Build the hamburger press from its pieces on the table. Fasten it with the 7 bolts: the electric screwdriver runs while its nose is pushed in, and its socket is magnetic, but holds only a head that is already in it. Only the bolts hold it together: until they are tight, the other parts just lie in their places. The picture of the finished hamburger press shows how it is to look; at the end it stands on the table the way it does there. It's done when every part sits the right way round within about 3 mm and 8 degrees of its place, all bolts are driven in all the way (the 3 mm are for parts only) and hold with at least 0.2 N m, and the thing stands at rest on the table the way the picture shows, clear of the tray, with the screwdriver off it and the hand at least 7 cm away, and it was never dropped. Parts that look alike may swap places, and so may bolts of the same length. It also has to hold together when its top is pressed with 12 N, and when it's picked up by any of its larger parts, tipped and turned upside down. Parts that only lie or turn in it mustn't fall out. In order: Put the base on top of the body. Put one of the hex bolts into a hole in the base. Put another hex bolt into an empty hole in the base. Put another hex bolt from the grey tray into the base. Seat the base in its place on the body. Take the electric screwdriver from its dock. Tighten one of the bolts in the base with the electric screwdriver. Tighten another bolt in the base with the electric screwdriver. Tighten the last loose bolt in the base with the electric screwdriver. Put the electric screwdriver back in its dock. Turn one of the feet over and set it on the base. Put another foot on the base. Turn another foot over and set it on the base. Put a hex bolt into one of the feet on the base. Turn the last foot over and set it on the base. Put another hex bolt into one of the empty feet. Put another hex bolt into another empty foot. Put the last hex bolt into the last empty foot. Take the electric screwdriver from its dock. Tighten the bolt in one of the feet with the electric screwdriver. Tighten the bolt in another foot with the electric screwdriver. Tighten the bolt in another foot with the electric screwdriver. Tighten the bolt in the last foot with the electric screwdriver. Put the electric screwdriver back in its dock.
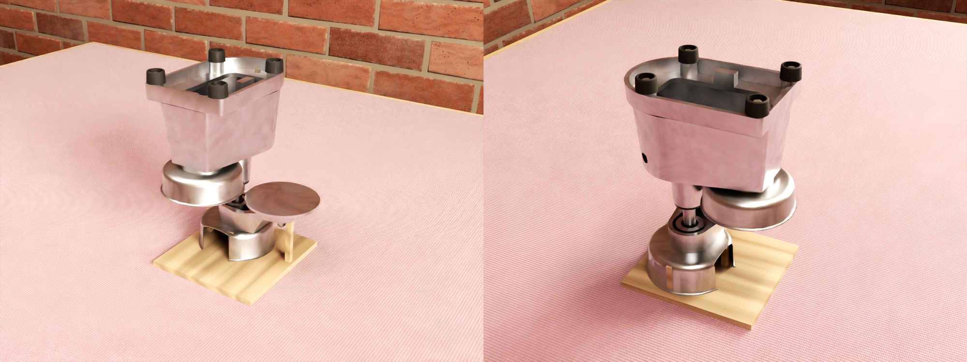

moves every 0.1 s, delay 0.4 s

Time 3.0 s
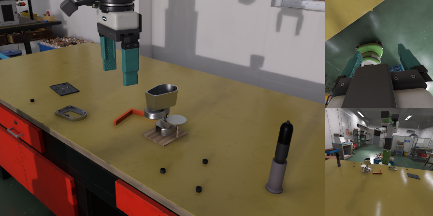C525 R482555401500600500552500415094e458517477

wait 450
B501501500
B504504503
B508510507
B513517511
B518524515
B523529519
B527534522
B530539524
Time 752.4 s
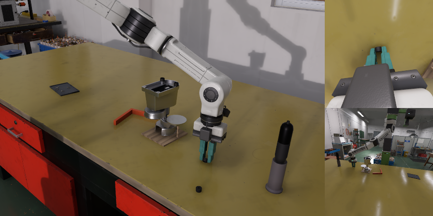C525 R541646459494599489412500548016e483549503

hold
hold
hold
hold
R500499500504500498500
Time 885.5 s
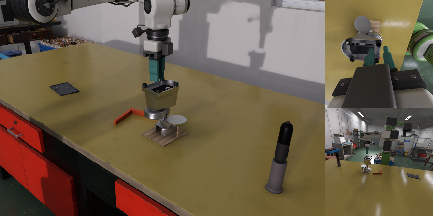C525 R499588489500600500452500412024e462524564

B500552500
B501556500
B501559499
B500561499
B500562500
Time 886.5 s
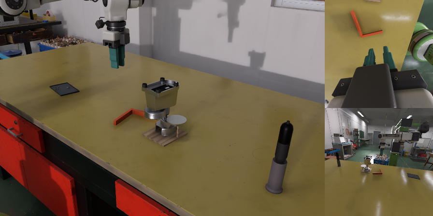C525 R458588526500600500452500412024e420524602

B500535499
B501527499
B501518500
B500509500
hold
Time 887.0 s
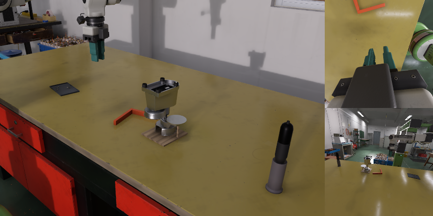C525 R438588543500600500452500412024e402524619

hold
hold
hold
hold
hold
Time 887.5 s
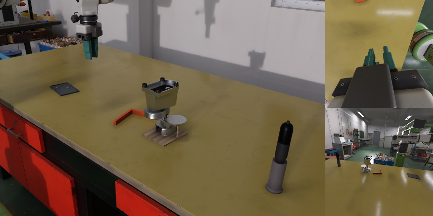C525 R434588548500600500452500413024e398524622

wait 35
R500498500
R500496500
R500496500500500500487
hold
hold
hold
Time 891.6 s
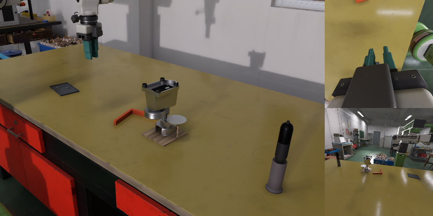C525 R434588548500600500452500413024e398524622

hold
hold
hold
hold
hold
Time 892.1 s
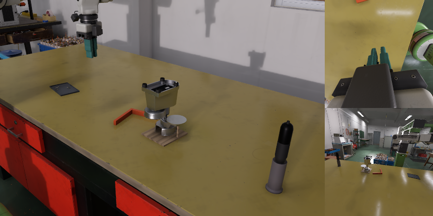C525 R434587548500600500452500413011e398524622

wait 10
R500500501499500499500
R501500503498501499500
R503501506497501498500
R505501508496501497500
R505501510495501495500e482503512
R506500512495502494500
R507500516494502493500
R507500518493502491500e468509518
R506499521493502490500
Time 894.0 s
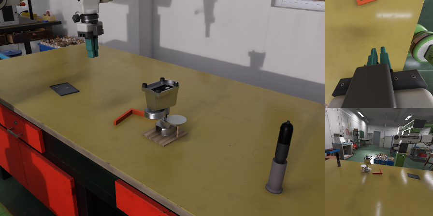C525 R435588550503600495450497413011e392526626

R505498524494502489500
R503498527495502489500e456511516
R499497529495501490500
R493498531496500490500e449510512
R487499532496499491500
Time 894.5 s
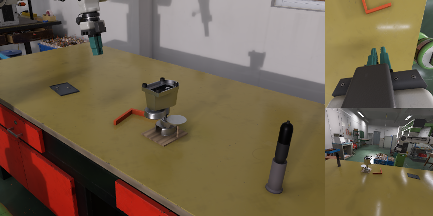C525 R439588560518597483446495416011e375531636

R482498531496498493500e443510506
R477499529496497494500
R472501527496496495500e441510498
R469501524495496496500e441510495
R469499522495496496500
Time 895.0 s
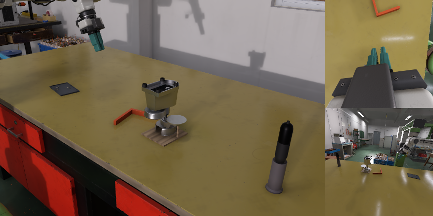C525 R436587576535590475445498416011e347537641

R469498519496496496500e442510485
R469499516496495495500e444508481
R470498514496495494500
R471497513497495494500e449511475
R473494510498495494500
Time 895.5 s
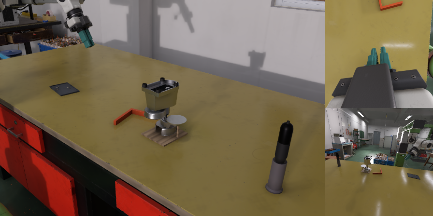C525 R421587589545584470451495413011e316543638

R475495508498495494500e457507472
R477495507498495494500
R479494506498495494500e465507470
R481494504499495494500
R483494504499495494500e472506471
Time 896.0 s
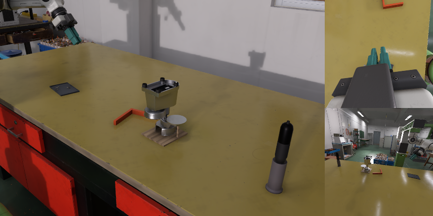C525 R405585596556577471459495409011e289548624

R485495503500496495500
R487494503500496496500
R489495502500496496500e484505477
R491496501500497496500
R493497501500498497500
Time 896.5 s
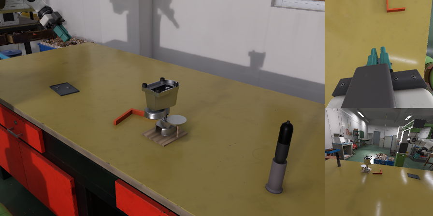C525 R395582599567570474467497406011e273552609

R495497501500499498500
R496498500500499499500e495498494
R498499500
hold
hold
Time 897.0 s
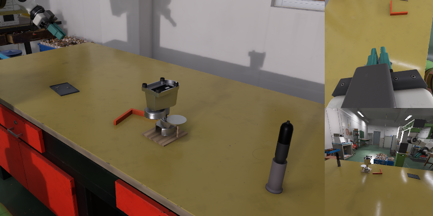C525 R390580600573565479472499404011e266555599

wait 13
R500501500
R500510499
R500522499
R500535501
R501545503e502526485
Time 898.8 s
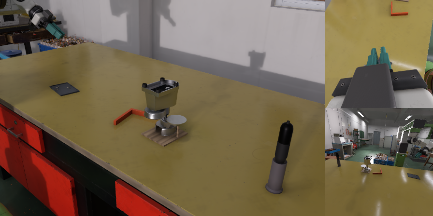C525 R389579600573565479473500404011e266554599

R501550500501500500500
R500550498
R499550498e503525484
R499550500
R499550500
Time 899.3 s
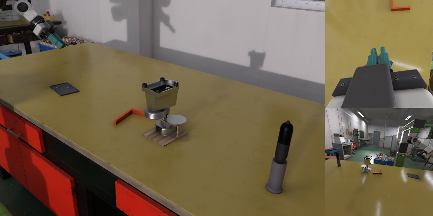C525 R390596601574564479473500404011e267566592

R499548501
R499542501
R500532500
R500518500
R500507500
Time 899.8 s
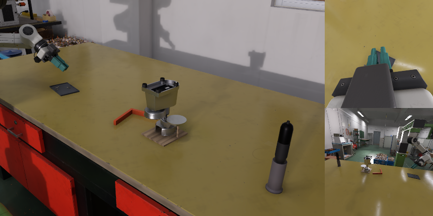C525 R389623600574564479473500404011e269579583

hold
hold
hold
hold
hold
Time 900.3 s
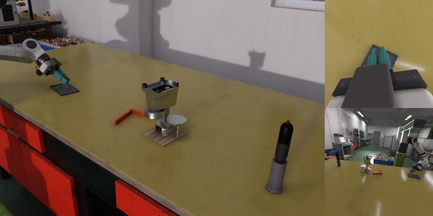C525 R389635600574564479473500404011e271583581

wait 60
R499501504
R497505513
R496510521500501500500
R496513524500502500500
R497515522
R498514514
R499511506
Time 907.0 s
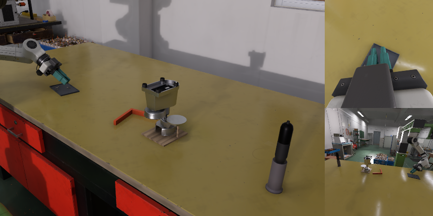C525 R389636604573565479473500404011e272584582

R499506502500500500500
hold
hold
hold
hold
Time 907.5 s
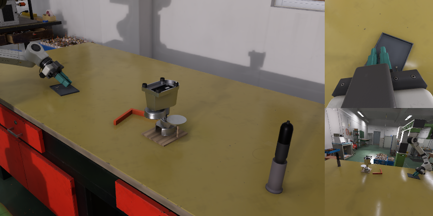C525 R387643612573564478471500404011e275587583

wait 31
R500501500
R500502499
R499502499
R499502499
R500502500
hold
hold
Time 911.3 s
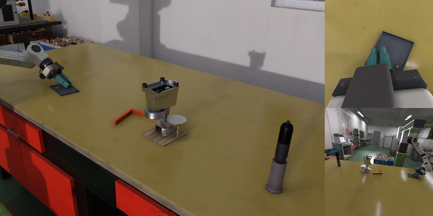C525 R387643611573564478471500404011e275587583

R500499500500500500489
hold
hold
hold
hold
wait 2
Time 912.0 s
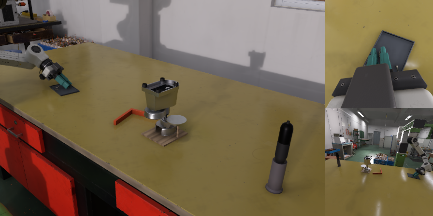C525 R387644611573564478471500404011e276587583

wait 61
R501493499501501500500
R502483497502502500500e495490507
R509479488506507499500
R519482477511513497500
R528483469515519496500
